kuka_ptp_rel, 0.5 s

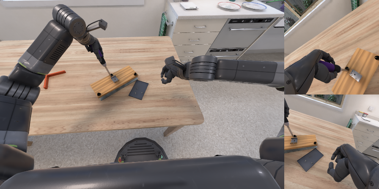R joints 100 58 -99 133 50 -62 99, 437 -129 172, 5 38 -93, 100 -8 2, 1, tips 17 35 106, 18 59 107, 7 43 74, -10 40 66, -21 39 60. L joints 78 36 -54 90 52 -93 50, 591 203 208, -10 -7 -99, -98 -15 11, 23, tips 16 -26 124, 24 -64 125, 6 -64 125, -10 -41 58, -22 -41 51. Torso joints 243. Base. Head -3 53. Camera 108 -5 557, 53 -4 -85, -6 -100 0

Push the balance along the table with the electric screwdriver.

L: PTP_REL {A1 -4.33, A2 4.42, A3 6.61, A4 -3.93, A5 8.80, A6 6.44, A7 -4.68}
L: GRIP(8.3)
L: SET_middle({middle_x 0.4, middle_y -0.2, middle_z 0.9})
L: SET_ring({ring_x -0.2, ring_y -1.1, ring_z 0.0})
